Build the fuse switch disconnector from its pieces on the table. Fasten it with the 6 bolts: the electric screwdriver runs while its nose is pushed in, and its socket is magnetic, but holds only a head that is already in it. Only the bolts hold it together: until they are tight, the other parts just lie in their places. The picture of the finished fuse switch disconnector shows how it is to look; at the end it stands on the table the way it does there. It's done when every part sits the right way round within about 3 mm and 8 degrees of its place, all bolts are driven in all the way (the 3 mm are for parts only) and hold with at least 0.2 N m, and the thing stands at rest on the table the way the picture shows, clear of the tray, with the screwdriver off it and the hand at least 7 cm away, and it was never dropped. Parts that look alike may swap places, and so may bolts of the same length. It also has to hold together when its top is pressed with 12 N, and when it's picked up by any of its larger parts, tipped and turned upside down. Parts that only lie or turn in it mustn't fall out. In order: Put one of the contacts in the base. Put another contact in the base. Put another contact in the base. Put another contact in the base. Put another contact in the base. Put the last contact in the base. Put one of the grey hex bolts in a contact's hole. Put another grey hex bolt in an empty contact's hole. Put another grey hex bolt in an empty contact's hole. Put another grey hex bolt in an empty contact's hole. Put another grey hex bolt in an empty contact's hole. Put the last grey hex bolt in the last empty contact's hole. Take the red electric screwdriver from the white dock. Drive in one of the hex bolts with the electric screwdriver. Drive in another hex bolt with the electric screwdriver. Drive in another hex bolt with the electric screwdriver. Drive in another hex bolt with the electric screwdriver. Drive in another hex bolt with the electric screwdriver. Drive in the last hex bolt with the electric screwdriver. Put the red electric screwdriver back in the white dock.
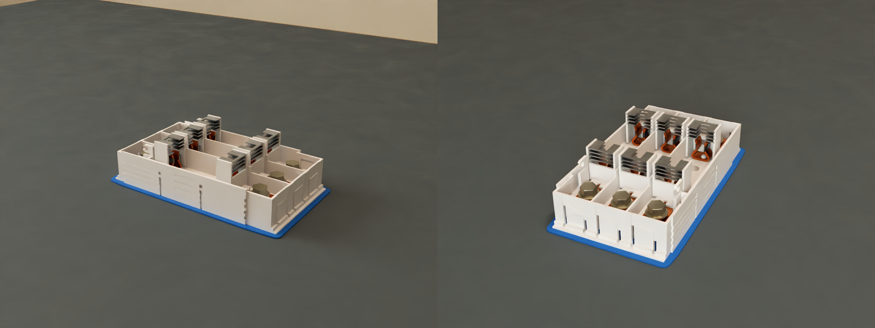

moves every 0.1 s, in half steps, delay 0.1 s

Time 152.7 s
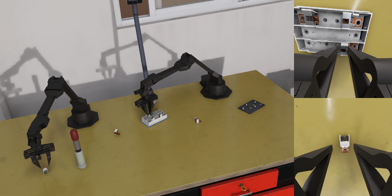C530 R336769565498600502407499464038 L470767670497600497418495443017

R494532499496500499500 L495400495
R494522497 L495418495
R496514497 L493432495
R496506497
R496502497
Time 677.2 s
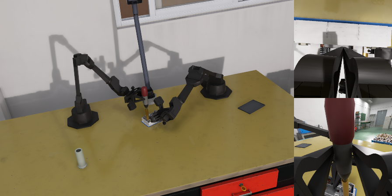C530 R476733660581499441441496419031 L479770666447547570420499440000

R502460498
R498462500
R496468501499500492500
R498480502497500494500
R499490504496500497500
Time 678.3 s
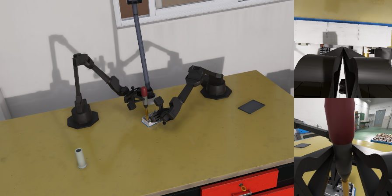C530 R476733659580499440440496420031 L479770666447547570420499440000

hold
hold
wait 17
R502488502
R502486500499500496500
hold
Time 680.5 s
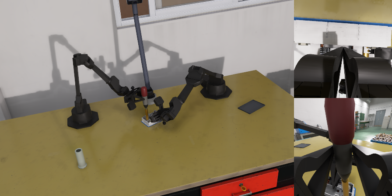C530 R476733659580499440440496420031 L479770666447547570420499440000

R502490500
R502494500500498498500
R502498500
R502502500500498500500
R500504500
R500508500502500502500
R498510500
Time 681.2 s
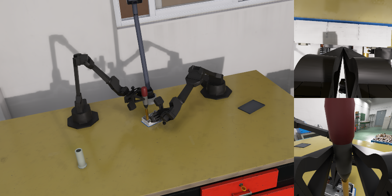C530 R476733660581499441441495419031 L479770666447547570420499440000

R498514500504500503500
R498516500
R498516500
R498516500501500504500
hold
hold
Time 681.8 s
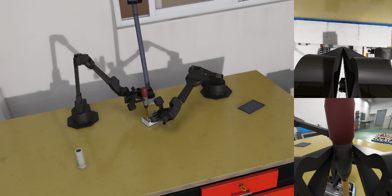C530 R476734660581500441441496419031 L479770666447547570420499440000

R496512497
hold
hold
R496514497
hold
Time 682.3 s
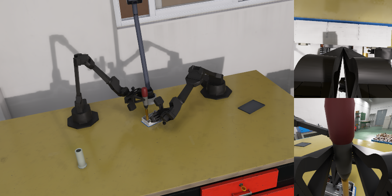C530 R476734660581500441441495419031 L479770666447547570420499440000

R496514497
hold
R496514497
hold
hold
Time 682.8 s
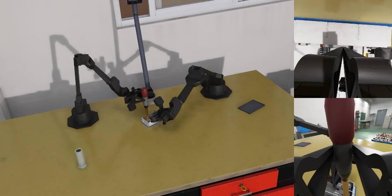C530 R476735660581500441441496419031 L479770666447547570420499440000

R496514497
hold
hold
R496514497
hold
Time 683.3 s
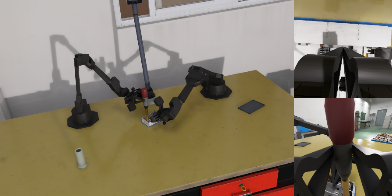C530 R476735660581500441441496419031 L479770666447547570420499440000

hold
hold
R496514497
hold
hold
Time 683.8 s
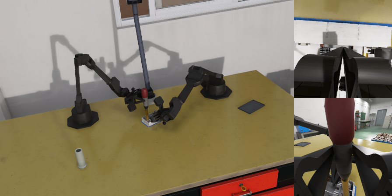C530 R476736660581500441441496419031 L479770666447547570420499440000

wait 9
R498508498502500502500
R496498497502500500500
R496488499501500496500
R500478498501500494500
R502472498501500492500
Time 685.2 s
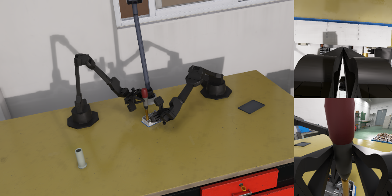C530 R476736660581500441441496419031 L479770666447547570420499440000

R503468496501502490500
R503464496502502488500
R503460496500502488500
R504456497
R504452497498502486500
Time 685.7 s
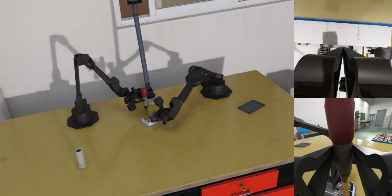C530 R476735660581499441441496419031 L479770666447547570420499440000

R504448497
R504444499496502483500
R504442499
R504438499
R504436497
R504430497498500486500
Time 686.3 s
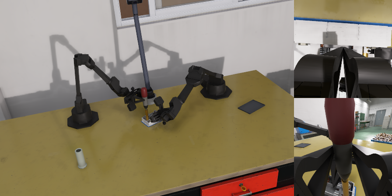C530 R475734660580499441441497420031 L479770666447547570420499440000

R505430495
R503436494500500488500
R503446496501500492500
hold
R504454499
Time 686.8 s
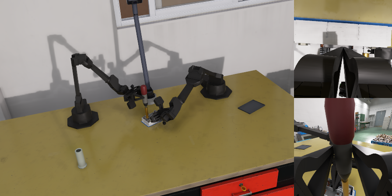C530 R475730659581498441441496419031 L479770666447547570420499440000

R504456499
hold
hold
hold
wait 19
R504458503
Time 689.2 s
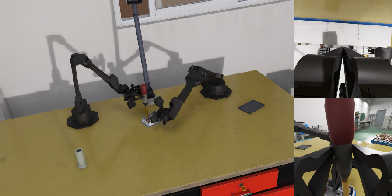C530 R476729659581499441441496419031 L479770666447547570420499440000

R503456506497500490500
R506452519497498494500
R508448533494494499500
R509448541494492501500
R507452541494492501500
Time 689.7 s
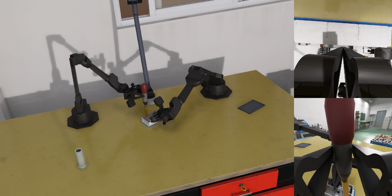C530 R476728662581501442442492419031 L479770666447547570420499440000

R508464531496496499500
R508476519498498498500
R509478509499498496500
hold
R508478503
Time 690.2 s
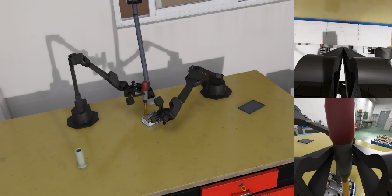C530 R476728666583504444444487418031 L479770666447547570420499440000

R508478503499500494500
hold
hold
hold
R506476503
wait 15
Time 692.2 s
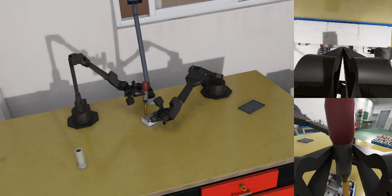C530 R477728666582504443444487418031 L479770666447547570420499440000

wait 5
R506478503
R506482503
R506488503499500496500
R503496504497498496500
R503500506496498497500
R503502508
R501504508
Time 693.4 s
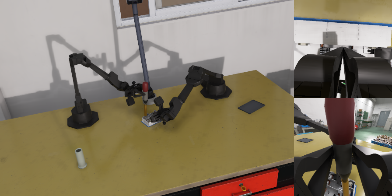C530 R477729666582504444444487418031 L479770666447547570420499440000

R501500506
R501496504
R501494504
R500492502
R500492498498500498500
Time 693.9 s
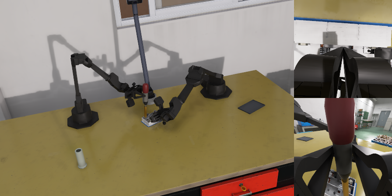C530 R477732667582504444445486418031 L479770666447547570420499440000

R501490496
R499492492498502498500
R497492490
R498492488498504498500
R496492485
hold
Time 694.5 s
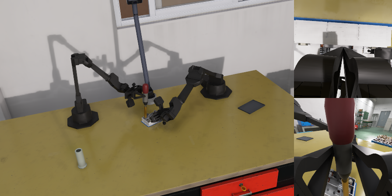C530 R476732667582504444445486418031 L479770666447547570420499440000

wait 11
R498494488
R498498486498504500500
R498502486500502502500
R498506486
R498510486499502504500
R496512487
